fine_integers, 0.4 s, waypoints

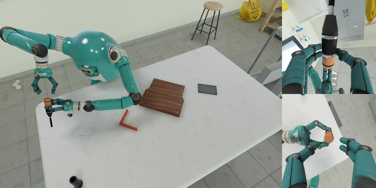R 515 -40 319, 43 0 -90, 35 -92 16, 56, tips 0 -37 145, 12 36 147, -12 36 146. L 553 -36 234, 35 -92 16, 84 39 39, 29, tips 0 23 145, 12 -23 146, -12 -23 147. Base. Camera 979 680 1065, -61 -19 -77, -28 96 -1
51480,-3969,31856,29275,5851,6541,5602,0,-3738,14540,1152,3561,14662,-1151,3586,14643,55291,-3637,23353,10409,10006,-6634,2896,0,2326,14464,1151,-2289,14608,-1152,-2271,14671,0,0,0

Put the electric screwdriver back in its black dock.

51461,-3908,31878,29254,5848,6537,5660,0,-3758,14545,1151,3537,14658,-1152,3642,14638,55267,-3560,23429,10413,9991,-6629,1454,0,-677,13158,1152,269,13561,-1151,471,13524,924,-1503,-288
